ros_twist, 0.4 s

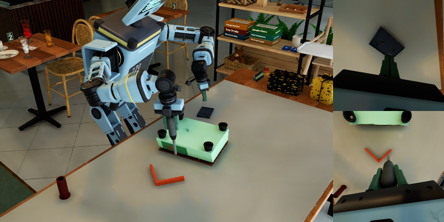R 524 -480 292, 6 7 -100, 98 18 8, 32. L 439 141 91, 15 7 -99, -53 85 -2, 1. Base. Camera 1046 -1544 1060, -39 77 -51, 90 44 -4

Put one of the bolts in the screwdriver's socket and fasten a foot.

right_twist: {linear: {x: -0.041, y: 0.228, z: 0.016}, angular: {x: 0.16, y: -0.17, z: 0.66}}
right_gripper: {position: 0.000}
left_twist: {linear: {x: -0.007, y: -0.025, z: 0.100}, angular: {x: -0.46, y: 0.49, z: 0.93}}
left_gripper: {position: 0.000}
cmd_vel: {linear: {x: 0.000, y: 0.000}, angular: {z: 0.000}}
